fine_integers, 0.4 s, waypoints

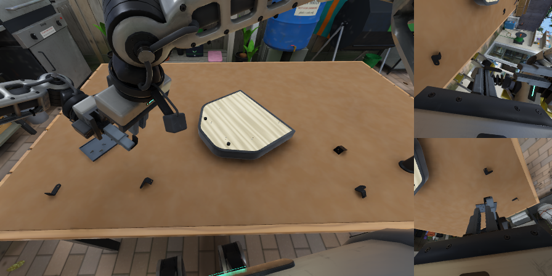R 378 84 240, 27 32 -91, -76 64 0, 12. L 391 129 171, -58 -68 -45, -31 -32 89, 2. Base. Head -11 50. Camera 116 -15 484, 63 -13 -77, -19 -98 0
37842,8384,24045,-11541,24846,2593,1161,39053,12878,17095,19254,-7400,-4266,208,0,0,0,-1961,8733

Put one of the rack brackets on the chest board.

38136,8765,23050,-11500,24811,2621,1161,39097,12582,17361,19078,-6992,-4463,25,-9,-3,-2,-1989,8713
